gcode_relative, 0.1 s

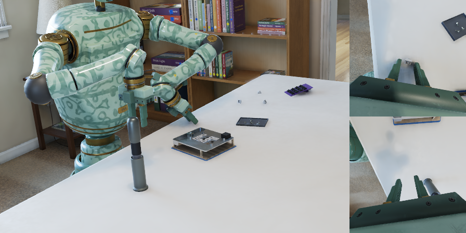R 451 -237 923, -1 0 -100, 100 -2 -1, 33. L 361 176 776, 24 55 -80, 92 -39 0, 34. Base. Camera 1481 -1357 1476, -58 74 -34, 80 59 -8

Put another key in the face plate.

T2 G91 G1 X-0.3 Y0.4 Z0.0 A0.0 B0.0 C0.0 S29.8
